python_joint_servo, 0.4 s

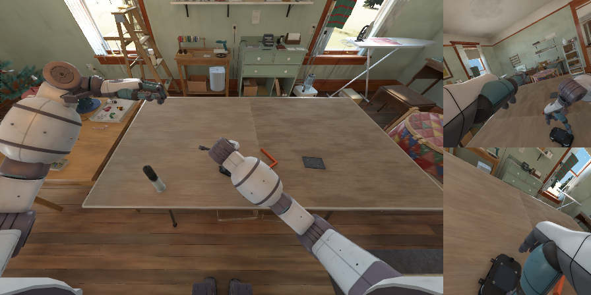R joints 40 17 -46 111 -9 -103 69, 625 -44 839, 3 -3 -100, 88 -47 4, 70, tips 21 -5 153, 22 118 156, 8 54 93. L joints 46 48 -9 103 107 -77 -33, 640 262 1142, 0 -50 -87, -43 78 -45, 0, tips 83 -118 99, 33 -101 130, 7 -105 137. Torso joints 523. Base. Head 0 50. Camera 160 0 1492, 64 0 -77, 0 -100 0
right.servo_j([0.694, 0.304, -0.801, 1.933, -0.162, -1.800, 1.205])
right.gripper.move(0.070)
right.move_thumb(0.021, -0.005, 0.153)
right.move_index(0.022, 0.118, 0.156)
right.move_middle(0.008, 0.054, 0.093)
left.servo_j([0.810, 0.845, -0.161, 1.795, 1.867, -1.337, -0.579])
left.gripper.move(0.000)
left.move_thumb(0.083, -0.118, 0.099)
left.move_index(0.033, -0.101, 0.130)
left.move_middle(0.007, -0.105, 0.137)
torso.move(0.523)
base.move(0.000, 0.000, 0.000)
head.move(0.000, 0.874)

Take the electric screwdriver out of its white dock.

right.gripper.move(0.051)
right.move_thumb(0.021, 0.012, 0.153)
right.move_index(0.022, 0.109, 0.155)
left.servo_j([0.716, 0.850, -0.118, 1.763, 1.943, -1.325, -0.513])
left.move_thumb(0.084, -0.118, 0.098)
head.move(0.002, 0.876)
